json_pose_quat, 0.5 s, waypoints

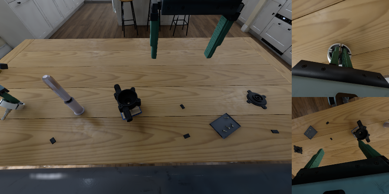R 425 -83 1109, 1 0 -100, 0 100 0, 110. L 507 610 819, 0 0 -100, -49 -87 0, 11. Base. Head -1 54. Camera 206 -1 1244, 59 -1 -81, -2 -100 0
{"right": {"position": [0.425, -0.083, 1.109], "rotation": [0.003, 0.000, 1.000, 0.001], "gripper": 0.110}, "left": {"position": [0.507, 0.610, 0.819], "rotation": [0.000, -0.967, 0.253, 0.002], "gripper": 0.011}, "base": [0.000, 0.000, 0.000], "head": [-0.018, 0.943]}

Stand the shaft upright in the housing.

{"right": {"position": [0.424, -0.083, 1.109]}, "left": {"position": [0.507, 0.609, 0.841], "rotation": [0.000, -0.968, 0.253, 0.002], "gripper": 0.000}}
